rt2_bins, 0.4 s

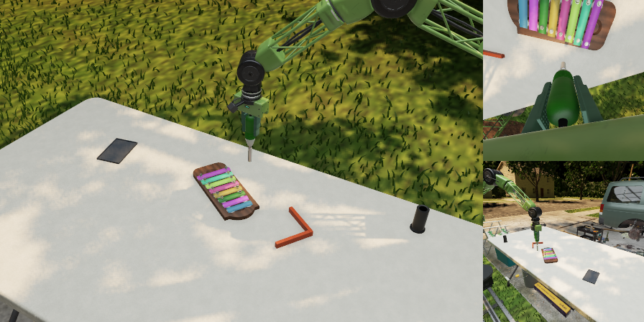R 1071 50 196, 0 0 -100, 90 -44 0, 36. Base. Camera 852 1468 1123, 14 -80 -59, -98 -18 1

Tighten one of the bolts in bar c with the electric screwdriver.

0 128 128 128 128 128 128 205 189 105 134
